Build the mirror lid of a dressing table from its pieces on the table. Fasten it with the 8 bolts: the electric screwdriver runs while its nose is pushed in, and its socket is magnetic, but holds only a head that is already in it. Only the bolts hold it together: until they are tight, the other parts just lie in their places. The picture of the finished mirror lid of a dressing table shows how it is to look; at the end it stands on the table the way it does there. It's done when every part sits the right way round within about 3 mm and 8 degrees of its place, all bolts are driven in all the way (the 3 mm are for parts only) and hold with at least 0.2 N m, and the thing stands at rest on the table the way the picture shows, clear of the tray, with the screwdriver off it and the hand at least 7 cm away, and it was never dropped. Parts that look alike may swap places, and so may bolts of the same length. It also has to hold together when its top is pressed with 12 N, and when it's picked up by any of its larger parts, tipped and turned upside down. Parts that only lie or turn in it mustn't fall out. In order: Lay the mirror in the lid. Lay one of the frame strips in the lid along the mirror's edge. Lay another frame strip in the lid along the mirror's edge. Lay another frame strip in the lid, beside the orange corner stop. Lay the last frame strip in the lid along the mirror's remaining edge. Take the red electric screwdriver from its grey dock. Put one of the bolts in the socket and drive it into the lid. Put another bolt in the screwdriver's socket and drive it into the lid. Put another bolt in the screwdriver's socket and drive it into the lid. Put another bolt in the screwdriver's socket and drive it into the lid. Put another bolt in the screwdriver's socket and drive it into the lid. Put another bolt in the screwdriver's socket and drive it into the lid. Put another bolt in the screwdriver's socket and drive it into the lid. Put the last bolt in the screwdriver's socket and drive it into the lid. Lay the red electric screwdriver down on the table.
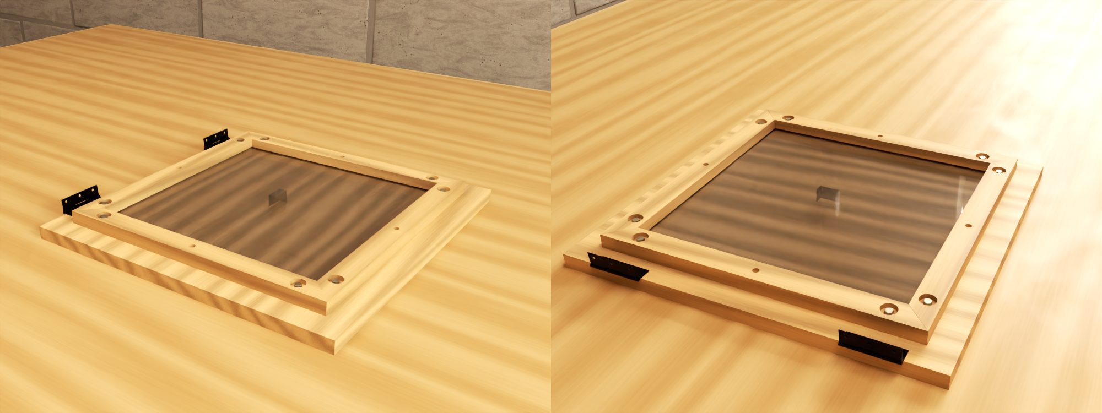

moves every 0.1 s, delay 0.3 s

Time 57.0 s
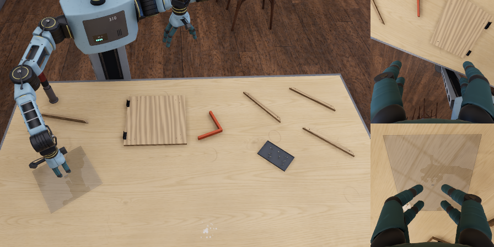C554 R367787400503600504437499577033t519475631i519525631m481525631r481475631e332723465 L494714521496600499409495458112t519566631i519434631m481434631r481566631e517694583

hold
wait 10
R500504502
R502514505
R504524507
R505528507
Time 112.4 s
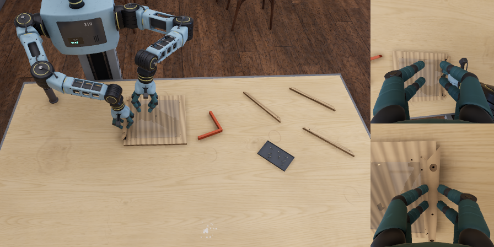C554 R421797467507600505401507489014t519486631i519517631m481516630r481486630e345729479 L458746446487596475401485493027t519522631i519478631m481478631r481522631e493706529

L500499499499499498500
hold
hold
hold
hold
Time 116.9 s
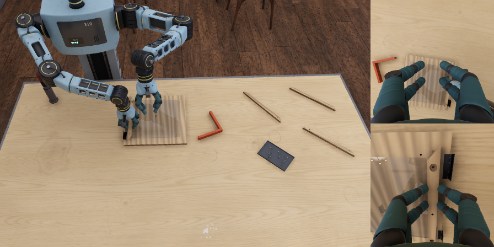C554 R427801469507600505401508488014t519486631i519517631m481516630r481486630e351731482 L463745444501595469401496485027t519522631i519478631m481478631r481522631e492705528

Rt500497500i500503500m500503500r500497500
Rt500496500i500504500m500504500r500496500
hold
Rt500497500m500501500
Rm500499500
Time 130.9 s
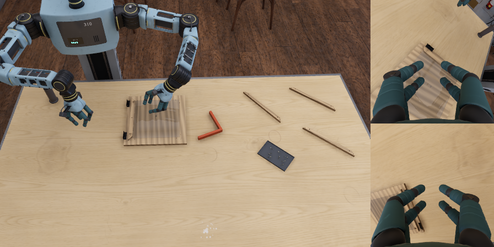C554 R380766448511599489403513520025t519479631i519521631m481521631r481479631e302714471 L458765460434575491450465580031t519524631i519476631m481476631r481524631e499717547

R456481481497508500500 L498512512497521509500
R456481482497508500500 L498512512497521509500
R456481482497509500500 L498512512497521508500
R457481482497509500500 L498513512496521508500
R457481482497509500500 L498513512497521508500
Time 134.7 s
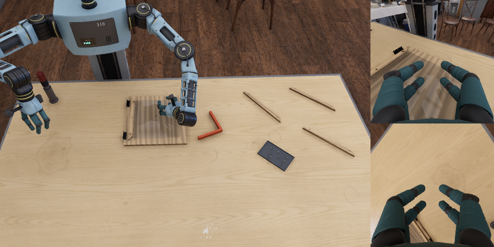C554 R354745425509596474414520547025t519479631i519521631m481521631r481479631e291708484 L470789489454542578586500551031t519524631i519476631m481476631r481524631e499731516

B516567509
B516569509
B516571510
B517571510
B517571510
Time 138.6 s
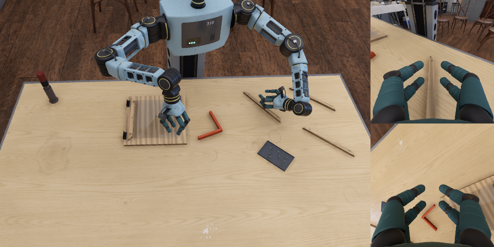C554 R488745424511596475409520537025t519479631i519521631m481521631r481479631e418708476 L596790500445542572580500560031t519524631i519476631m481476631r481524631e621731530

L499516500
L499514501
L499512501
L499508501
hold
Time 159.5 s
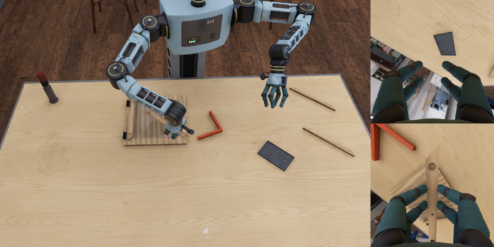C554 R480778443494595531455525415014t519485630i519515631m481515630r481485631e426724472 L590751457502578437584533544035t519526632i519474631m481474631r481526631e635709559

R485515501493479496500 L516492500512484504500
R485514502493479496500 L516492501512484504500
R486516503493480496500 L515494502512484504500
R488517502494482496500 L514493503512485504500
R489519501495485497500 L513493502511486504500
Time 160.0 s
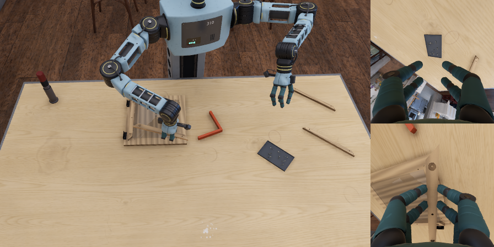C554 R474785441492598518486517402014t519485630i519515631m481515630r481485631e419725476 L598748456509589455568528568035t519526632i519474631m481474631r481526631e634704553

R492521501497490498500 L511494502509489503500
R496521501 L508496501506492502500
R499515501 L505498501
L502499501501498500500
hold
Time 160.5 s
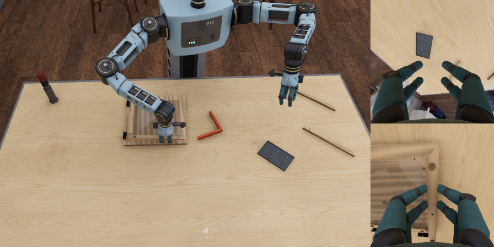C554 R469794440493599509510510401014t519485630i519515631m481515630r481485631e414726480 L604745456511595472550519584035t519526632i519474631m481474631r481526631e632701547

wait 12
Rt500513495
hold
hold
Ri500476488
hold
hold
hold
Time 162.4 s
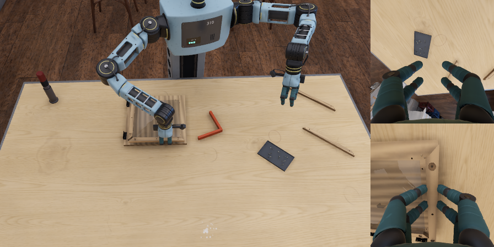C554 R469797440494599509510510401014t519485630i519515631m481515630r481485631e414727480 L605745456512596474548517586035t519526632i519474631m481474631r481526631e631701546

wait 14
R498501504499500499500
R494503509
R492506513499500499500m500477488
R494508513
R497509511
R499509507
R499507505
R499504504i500477488m500478489
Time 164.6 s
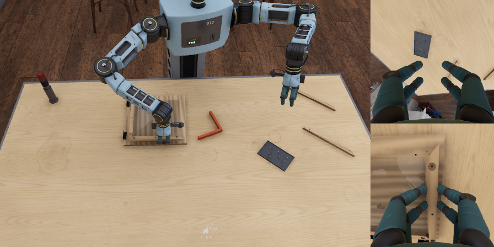C554 R467799444495600508510508401014t519485630i519515630m481515630r481485631e411727483 L605745456511596474548518586035t519526632i519474631m481474631r481526631e631701546

Rt500506498i500489496m500489496r500512496
Rt500499500i500501500m500501500r500499500
Rt500498500i500502500m500502500r500498500
Rt500497500i500503500m500503500r500497500
hold
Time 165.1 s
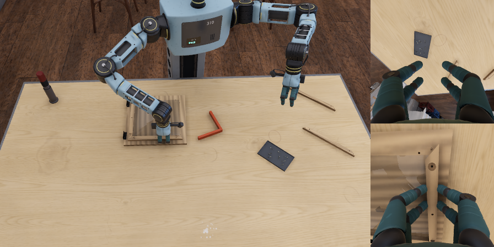C554 R467802446495600508511508401015t519485630i519515630m481515630r481485631e410728484 L605745456511596474548517586035t519526632i519474631m481474631r481526631e631701546

Ri500502500
Ri500502500
hold
R500499502i500502501
R500497503
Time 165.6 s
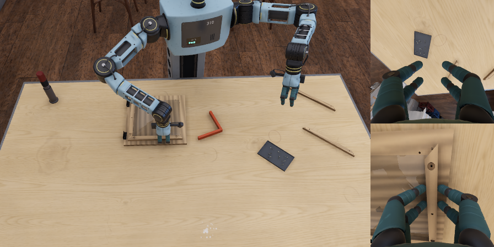C554 R467802446495600508511508401021t519481631i519518630m481519630r481481631e410728484 L605745456512596474548517586035t519526632i519474631m481474631r481526631e631701546

R500497504
R500498505i500501500r500499500
hold
R500500504t500499500
R500500504
Ri500499500
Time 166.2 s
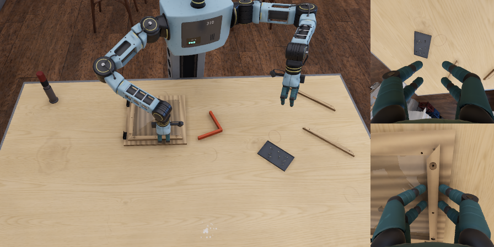C554 R467801447495600508511508401023t519481631i519520631m481519630r481481631e410727484 L605745456512596474548517586035t519526632i519474631m481474631r481526631e631701546

R500500501
R500499497
R500499496i500498499
Ri500499500
R500499499499500500500m500501500r500499500
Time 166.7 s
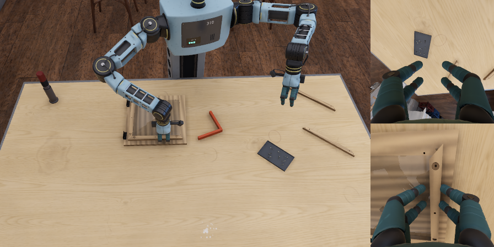C554 R467802448495600508511508401025t519480631i519521631m481520631r481480631e409727484 L605745456512596474548517586035t519526632i519474631m481474631r481526631e631701546

Rt500499500i500501500
Ri500501500
hold
hold
hold
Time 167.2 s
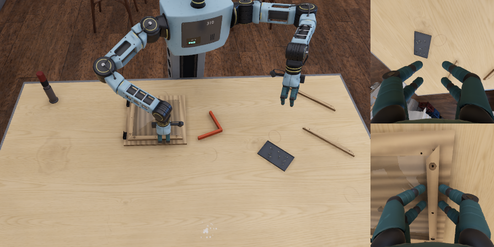C554 R467801446495600507511508401024t519480631i519520631m481520631r481480631e410728484 L605745456512596474548517586035t519526632i519474631m481474631r481526631e631701546

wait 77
R499496501 L501501501501502499500
R499490501 L504502500501505496500
R499482500 L507505499502509493500
R500476500 L510507499503514491500
R502469499500499500500 L512508498503517489500t500497499i500503499m500503499r500497499
R503463496499498499500 L514508498503518488500t500493498i500509498m500509498r500491498
R505459491496497499500 L514509498504518488500t500490497i500515496m500514496r500485496
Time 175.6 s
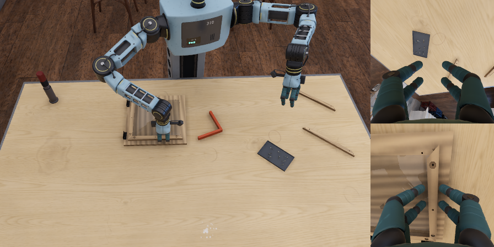C554 R467798446495600507511508401025t519479631i519521631m481521631r481479631e409727484 L606746456514596475553514584035t519526632i519474631m481474631r481526631e631701545

R507459486494496499500 L514510498504519487500t500501501i500499501m500499501r500501501
R510460481492495499500 L513510498504519487500m500495502
R511461478491494499500 L513510498503519487500i500492502
R512461477490493498500 L514510498504519488500t500502500
R513462477490493498500 L514510498504519488500
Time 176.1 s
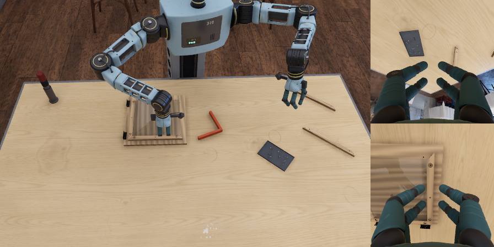C554 R469783443496600503514503401026t519479631i519521631m481521631r481479631e408722484 L612751456524594475575499567019t519519630i519484629m481483629r481517629e631702544

R514463477490493498500 L514510498504519487500
R514463477490493498500 L514511499503518487500
R514463476490493498500e511488490 L514510499503518487500e501500502
R513463476490493498500 L515510499503518488500
R512465477490494498500 L515509499504519488500
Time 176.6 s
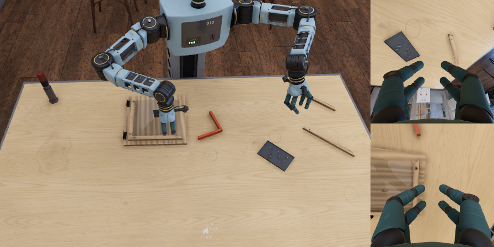C554 R474766432499599489524489403026t519479631i519521631m481521631r481479631e412719480 L618756455533590473589480541031t519524631i519476631m481476631r481524631e631703544

R511468479491495498500 L515509498504519488500
R509472483492495499500 L514509498504519487500
R507478488494496499500 L514509499504518487500
R504486493495497499500 L514510499504518487500
L514509499505518487500
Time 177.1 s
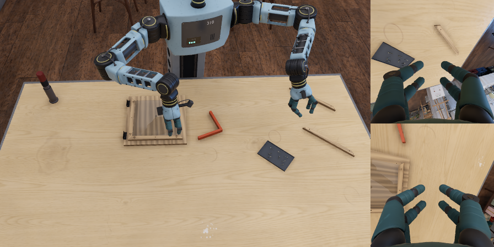C554 R481750421504597475532475409026t519479631i519521631m481521631r481479631e417714476 L626762456541585467591461513032t519524631i519476631m481476631r481524631e632704546

L514510499505518487500
L514510498506518487500
L514510498506517487500
L515510498507517486500
L515510498507517486500
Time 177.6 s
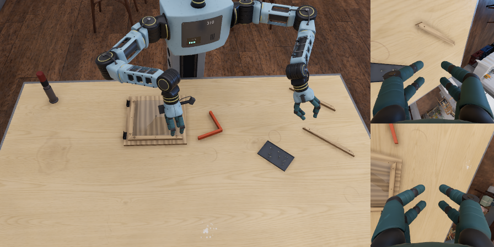C554 R483744417506595469536469412026t519479631i519521631m481521631r481479631e418713475 L633766455547579461582444485032t519524631i519476631m481476631r481524631e632706547

L515511498508516486500
R500499501 L514511498508516486500e498499495
L513510499509515486500
L513509499509515486500
L513510499510515485500
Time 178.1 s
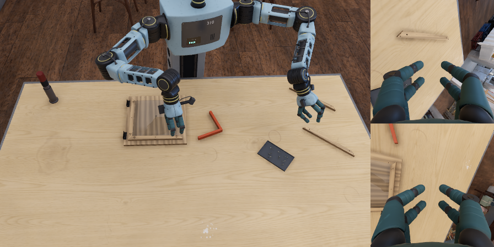C554 R483744417506595469536469412026t519479631i519521631m481521631r481479631e418713475 L641771455551574456561433459032t519524631i519476631m481476631r481524631e633707547

L514510499510514485500
L515510499510514485500
L514509499510513485500
L514509498510513485500
L513510498510513484500e497509492
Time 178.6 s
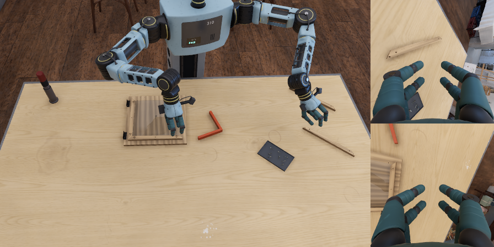C554 R483744417506595469536469412026t519479631i519521631m481521631r481479631e419713475 L649776454557569454534430437032t519524631i519476631m481476631r481524631e632707545

Re502499499 L514510498511513484500
L513510498511513484500e497509492
L513509498511512485500e498510494
L513511499511512485500
L513510499510513485500
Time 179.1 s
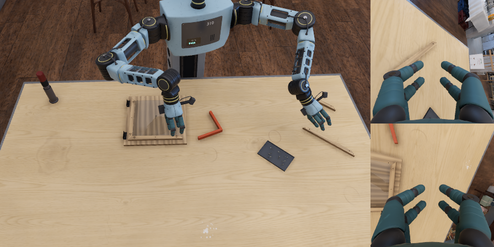C554 R483744417506595469536469412026t519479631i519521631m481521631r481479631e419713475 L657780453562562453504437422032t519524631i519476631m481476631r481524631e631709542

L514509499510513484500
L514510499510513484500e498512496
Re502499499 L514510499511513484500
L514511499511513484500e498514496
L514510498511513485500
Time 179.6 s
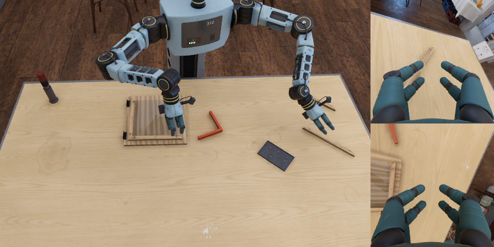C554 R483744417506595469536469412026t519479631i519521631m481521631r481479631e418713475 L664783452567556450475454415032t519524631i519476631m481476631r481524631e630713540

L514511499511512485500
R499499501 L514509499510512485500
L513508499510512485500
L512507500509511487500
L509506500507509490500
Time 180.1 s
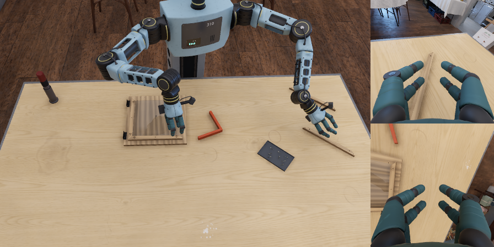C554 R483744417506595469536469412026t519479631i519521631m481521631r481479631e419713475 L671787450569549446450478416032t519524631i519476631m481476631r481524631e629717539

L506503500504506493500
hold
L501500501
hold
hold
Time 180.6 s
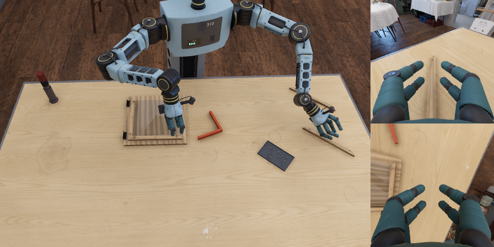C554 R483744417506595469536469412026t519479631i519521631m481521631r481479631e418713475 L677789449568543441435498424032t519524631i519476631m481476631r481524631e628719537

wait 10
L498505501
L497513501e496514497
L496520501
L497520502
L497518502
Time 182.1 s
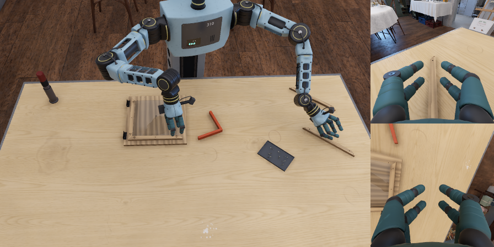C554 R483744417506595469536469412026t519479631i519521631m481521631r481479631e418713475 L677790449568543441435499424032t519524631i519476631m481476631r481524631e628720537

L498515501
L499514501
L499513501501500500500
L499509501
hold
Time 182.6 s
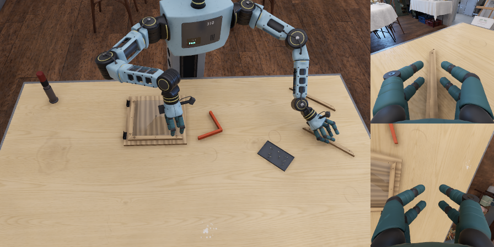C554 R483744417506595469536469412026t519479631i519521631m481521631r481479631e418712475 L676798449568543441435499424032t519524631i519476631m481476631r481524631e626726535

L499503501500500500500
hold
hold
hold
hold
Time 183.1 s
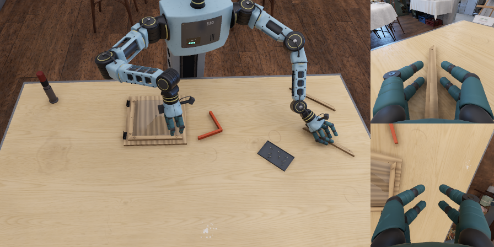C554 R482744417506595469536469412026t519479631i519521631m481521631r481479631e418712475 L676801449569542441435500424032t519524631i519476631m481476631r481524631e624729534

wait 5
Lr500501500
Lt500498500i500502500m500502500r500498500
Lt500495500i500505500m500505500r500495500
hold
Lt500495500i500505500r500494500
Lt500495500i500505500m500506499r500494499
Lt500495500i500505500m500507499r500493499
Lt500495500i500505500r500493499
Lt500495500i500505500m500507499
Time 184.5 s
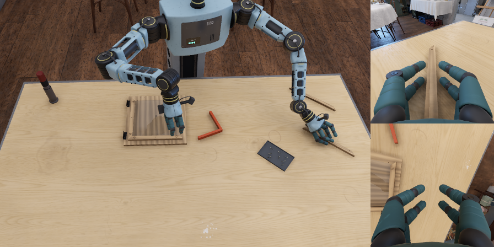C554 R482744417506595469536469412026t519479631i519521631m481521631r481479631e418712475 L676801449569542441435500424022t519519631i519481631m481476632r481523632e624729533

Lt500495500i500505500r500493499
Lt500495500i500505500m500506499r500493499
Lt500495500i500505500m500506500
Lt500495500i500505500m500506500r500492499
L501503502i500505500m500506500
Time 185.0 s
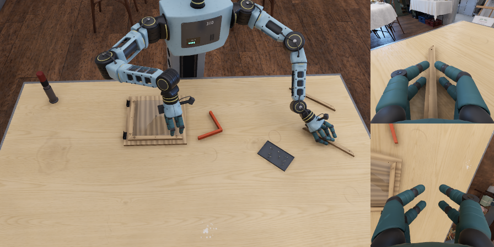C554 R482744417506595469536469412026t519479631i519521631m481521631r481479631e418712475 L675801448569542441435499424007t519511631i519488631m481481631r481522632e624729533

Lm500507499
Lm500508499r500491499
Lm500508499
Lm500504499r500496499
Lt500495497i500508496m500509496r500490496
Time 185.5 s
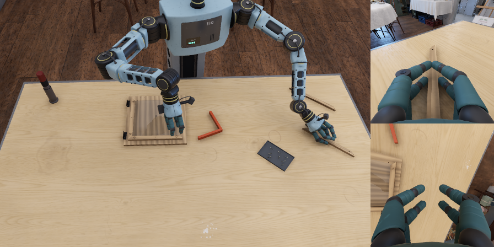C554 R482744417506595469536469412026t519479631i519521631m481521631r481479631e418712475 L676801449569542441435500424000t519506632i519493632m481485632r481520633e624729534

Lt500490495i500515493m500516493r500483493
Lt500486493i500521488m500522489r500476489
hold
Lm500521490
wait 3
R502499501501502500500 L501499501
R503499502503506501500 L501492501
R505498504505511501500 L500479501
R506497506506516501500 L498463501500500501500
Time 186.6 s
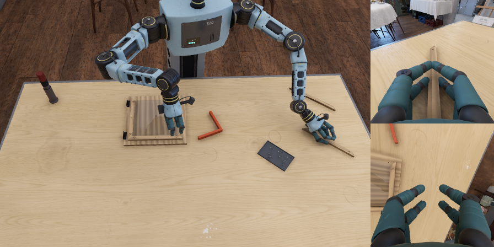C554 R482744417506595469536469412026t519479631i519521631m481521631r481479631e418712475 L676801449569542441435499424000t519505631i519494631m481487631r481518632e624729533

R507495507507519501500 L490455502499499505500r500478491
R507495507508521501500 L479455504499497511500
R508495506508521502500t500498500i500502500m500502500r500498500 L468463505499496517500
R508496506508521502500 L460474504499495520500
R508496506508521502500 L457482504498495522500
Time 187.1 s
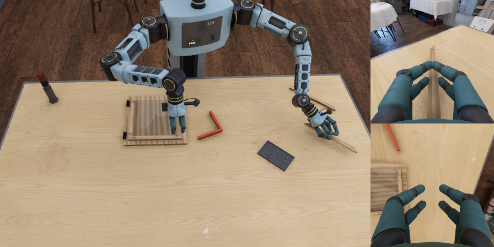C554 R485743419499597477517477404026t519479631i519521631m481521631r481479631e423711473 L674790449567545441435497424000t519505631i519494631m481487631r481518631e628722538

R508496506508521501500e520491493 L455485504498494523500
R508496506508521501500e518485495 L455486505498494523500e502488506
R508496506508521501500e517482496 L455487504499494523500
R507496506508521501500e517482496 L456488504499495523500
R507496506508521501500e516484497 L455489503498495524500
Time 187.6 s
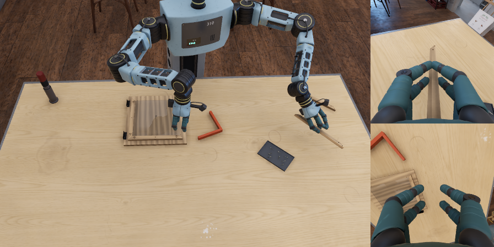C554 R488742423491599491486490402029t519477631i519523631m481522631r481477631e432709469 L657781451555562445446476419000t519505631i519494631m481487631r481518631e632713545

R507496506508521501500t500497500i500503500m500503500r500497500e516486498 L455490504498494524500
R507496506508521501500e516487498 L455489503498494524500
R507496506508521501500i500503500r500497500 L455488504499494523500
R506496506508521501500e515490499 L456488504499495523500
R506497506509521501500 L456488505498495523500
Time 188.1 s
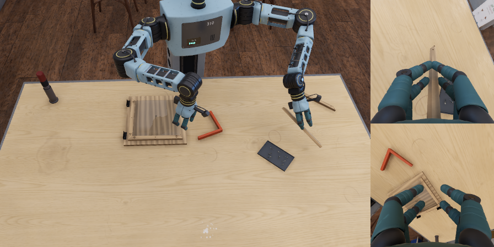C554 R492740427489599507455501411032t519475631i519524631m481524631r481476631e439702468 L637778452536577446464458416000t519505631i519494631m481487631r481518631e632709547

R506497506508521501500 L456489505498495524500
R506497506508521501500 L456488504498494524500
R506498506508521502500 L455489504499494524500
R506499506509521501500 L455489504499494524500
R507499506509521501500e510500498 L456489505498495524500
